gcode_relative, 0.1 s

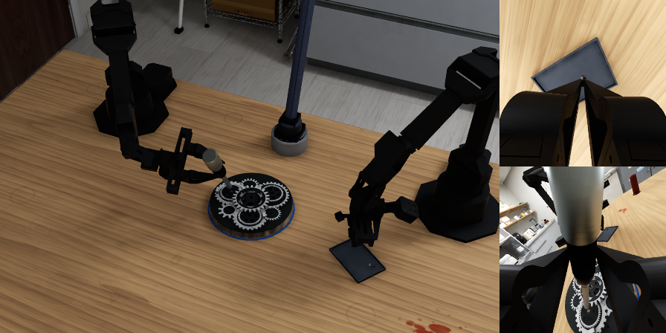R 335 -42 182, -27 95 -15, 85 16 -50, 29. L 303 285 46, 2 -7 -100, -93 -37 0, 2. Camera 1323 502 1231, -66 -31 -68, -41 91 -1

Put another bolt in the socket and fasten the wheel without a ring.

T1 G91 G1 X0.0 Y0.0 Z0.0 A0.0 B0.0 C0.0 S24.8
T2 G91 G1 X2.1 Y3.1 Z-0.8 A0.9 B-0.9 C-3.5 S0.0
